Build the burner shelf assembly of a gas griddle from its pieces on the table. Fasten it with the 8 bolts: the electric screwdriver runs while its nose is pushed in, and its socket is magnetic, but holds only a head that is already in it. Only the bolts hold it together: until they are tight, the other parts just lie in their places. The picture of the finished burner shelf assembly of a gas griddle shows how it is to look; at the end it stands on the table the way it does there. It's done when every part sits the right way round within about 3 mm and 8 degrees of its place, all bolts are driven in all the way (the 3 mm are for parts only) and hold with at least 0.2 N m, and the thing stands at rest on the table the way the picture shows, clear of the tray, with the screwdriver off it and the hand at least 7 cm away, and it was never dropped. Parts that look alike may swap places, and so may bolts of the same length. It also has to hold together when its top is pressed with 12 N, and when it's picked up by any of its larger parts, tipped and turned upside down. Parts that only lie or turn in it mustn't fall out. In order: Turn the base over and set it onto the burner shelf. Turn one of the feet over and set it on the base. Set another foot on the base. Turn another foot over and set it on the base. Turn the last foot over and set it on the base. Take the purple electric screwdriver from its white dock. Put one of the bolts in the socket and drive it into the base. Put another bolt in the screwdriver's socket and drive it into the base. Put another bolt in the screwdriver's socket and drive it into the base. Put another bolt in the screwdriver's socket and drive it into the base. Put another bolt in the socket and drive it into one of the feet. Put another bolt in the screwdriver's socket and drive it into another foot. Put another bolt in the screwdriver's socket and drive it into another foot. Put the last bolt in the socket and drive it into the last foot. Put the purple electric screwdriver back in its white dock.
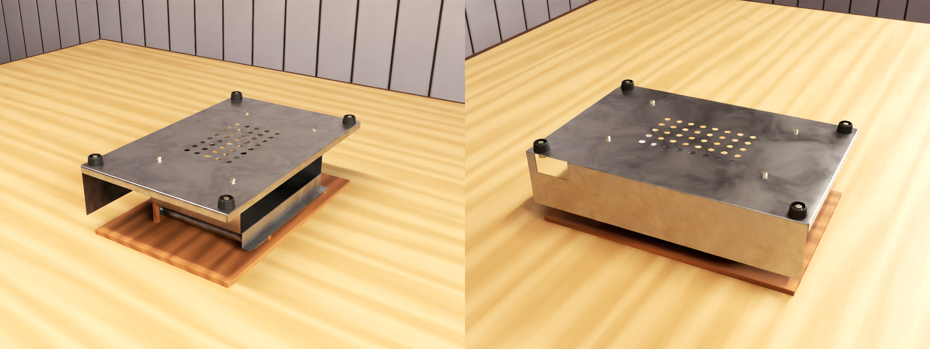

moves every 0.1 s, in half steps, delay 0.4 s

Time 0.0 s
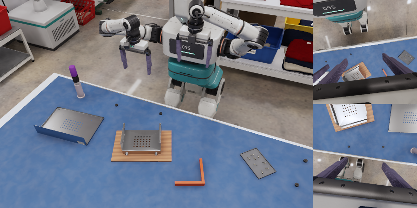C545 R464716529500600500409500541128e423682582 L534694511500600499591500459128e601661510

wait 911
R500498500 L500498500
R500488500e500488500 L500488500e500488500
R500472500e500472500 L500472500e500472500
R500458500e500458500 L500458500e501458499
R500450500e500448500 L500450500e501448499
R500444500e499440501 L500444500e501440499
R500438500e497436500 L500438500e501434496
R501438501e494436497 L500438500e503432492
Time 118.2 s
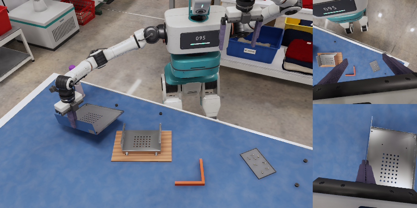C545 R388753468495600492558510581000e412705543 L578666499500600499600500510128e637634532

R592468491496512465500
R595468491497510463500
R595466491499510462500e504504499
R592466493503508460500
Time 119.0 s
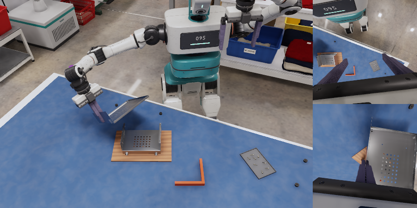C545 R428739465539589478573484566000e410704550 L578666499500600499600500510128e637633532

R592462493516510453500
R591466489517512455500
R591474489519512456500
R589476488520514455500
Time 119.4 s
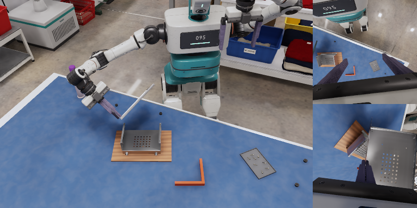C545 R448732463564574482568456559000e413709546 L578666499500600499600500510128e637633532

R585478484519516456500
R584480479517518458500
R584482479516520459500
R582484478514522458500
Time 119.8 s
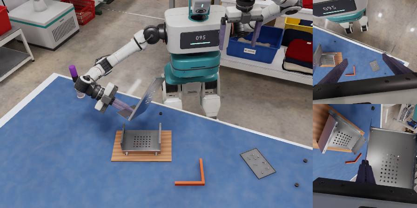C545 R469726461584552483553428544000e417717542 L578666499500600499600500510128e637633532

R581490476513526459500
R581496474510528462500e549572530
R581500471507528462500
R578506468507528462500
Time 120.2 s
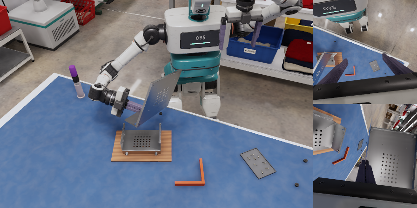C545 R487722457593526475533409526000e423728544 L578666499500600499600500510128e637633532

R574512466509530463500
R560514472506526469500
R544512479503518477500
R526508489503510489500
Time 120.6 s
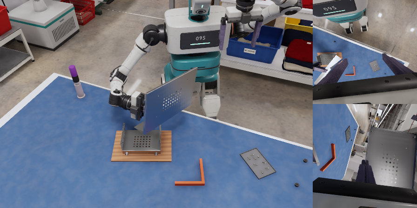C545 R505721450590502456508401513000e433743550 L578666499500600499600500510128e637634532

hold
hold
R500500500497500500500
hold
